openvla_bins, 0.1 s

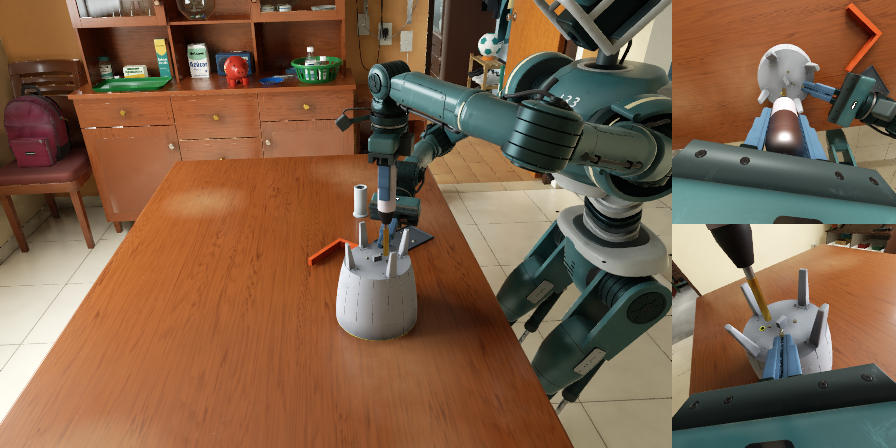R 105 40 1089, -32 77 -55, -93 -15 32, 2. L 100 -67 965, 3 88 48, 35 -46 82, 36. Base. Camera 716, -3 -88 -48

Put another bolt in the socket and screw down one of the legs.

128 128 128 128 128 128 0 128 130 129 128 128 128 1 128 128 128
